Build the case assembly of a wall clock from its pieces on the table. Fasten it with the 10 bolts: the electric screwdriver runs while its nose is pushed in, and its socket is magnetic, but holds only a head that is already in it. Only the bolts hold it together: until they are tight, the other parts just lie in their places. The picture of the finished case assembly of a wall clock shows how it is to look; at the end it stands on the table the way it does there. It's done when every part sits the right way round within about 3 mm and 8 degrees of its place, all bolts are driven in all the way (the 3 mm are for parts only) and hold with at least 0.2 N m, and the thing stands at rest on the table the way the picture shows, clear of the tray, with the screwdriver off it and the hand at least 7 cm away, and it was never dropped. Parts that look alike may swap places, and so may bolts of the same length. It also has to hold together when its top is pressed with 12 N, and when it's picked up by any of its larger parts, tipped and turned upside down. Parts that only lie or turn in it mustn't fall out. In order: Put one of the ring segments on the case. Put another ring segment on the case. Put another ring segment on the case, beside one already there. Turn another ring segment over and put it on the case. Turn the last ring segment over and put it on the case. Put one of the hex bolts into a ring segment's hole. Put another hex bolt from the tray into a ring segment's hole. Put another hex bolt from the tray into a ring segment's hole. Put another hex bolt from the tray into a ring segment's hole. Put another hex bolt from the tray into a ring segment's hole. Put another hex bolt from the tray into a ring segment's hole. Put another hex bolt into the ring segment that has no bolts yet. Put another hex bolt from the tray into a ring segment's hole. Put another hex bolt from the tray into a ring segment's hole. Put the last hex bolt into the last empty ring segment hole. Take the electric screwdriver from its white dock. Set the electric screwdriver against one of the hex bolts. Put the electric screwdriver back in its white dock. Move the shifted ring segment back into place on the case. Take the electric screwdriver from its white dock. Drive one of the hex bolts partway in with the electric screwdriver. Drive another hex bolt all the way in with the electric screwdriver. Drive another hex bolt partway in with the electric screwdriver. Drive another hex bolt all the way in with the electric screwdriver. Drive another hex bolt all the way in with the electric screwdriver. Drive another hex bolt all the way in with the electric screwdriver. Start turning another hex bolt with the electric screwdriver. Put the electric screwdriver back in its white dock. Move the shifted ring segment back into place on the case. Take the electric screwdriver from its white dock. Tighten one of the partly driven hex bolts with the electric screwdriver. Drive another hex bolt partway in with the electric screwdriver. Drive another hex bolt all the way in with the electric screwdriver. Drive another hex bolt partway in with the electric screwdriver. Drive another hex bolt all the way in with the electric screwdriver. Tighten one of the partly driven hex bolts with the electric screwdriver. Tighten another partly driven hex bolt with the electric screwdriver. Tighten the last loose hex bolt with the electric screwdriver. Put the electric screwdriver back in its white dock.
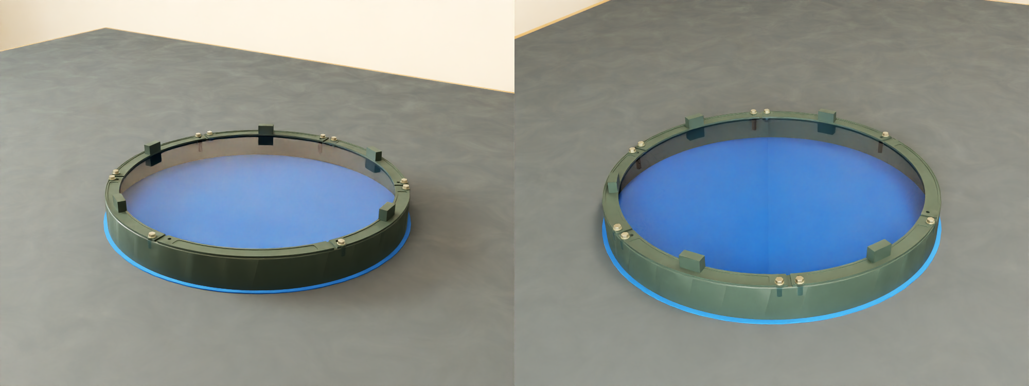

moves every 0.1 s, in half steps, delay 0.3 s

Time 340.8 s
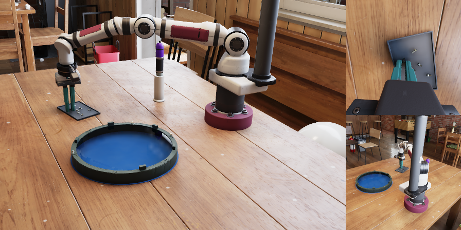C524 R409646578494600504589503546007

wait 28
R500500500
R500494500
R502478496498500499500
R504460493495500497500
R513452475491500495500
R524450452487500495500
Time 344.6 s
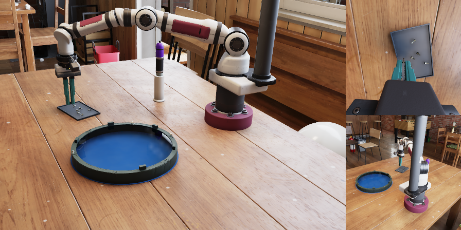C524 R411636573496600498589505546006

R542492398469498486500
R542490398469498486500
R544488397469498486500
R544488397467498485500
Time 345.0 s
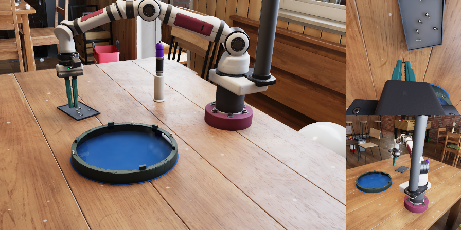C524 R419632552503598482589505546006

R545488395467498482500
R545488395467498482500
R544488397468498483500
R546488398468498483500
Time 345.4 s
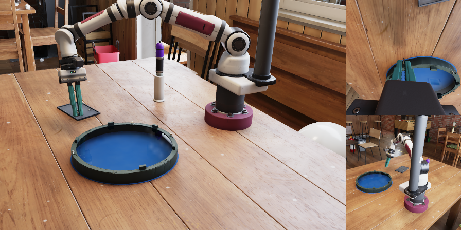C524 R430629527515590459589506546006

R543488398467498482500
R541486399467496482500
R541486399468494483500
R541488399470494484500
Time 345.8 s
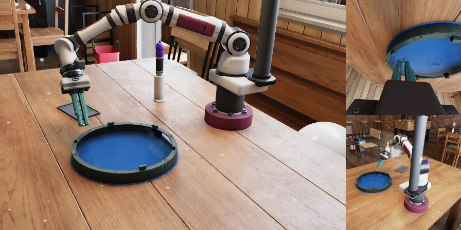C524 R438627508525578443589505546006

R543488400472494485500
R545488404473494483500
R546494407475492484500
R542504409476492485500
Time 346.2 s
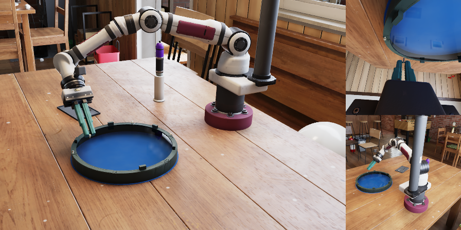C524 R447624486536560429587505549006

R534520428482496488500
R522536451484500491500
R510540473489502494500
R502534488495500497500
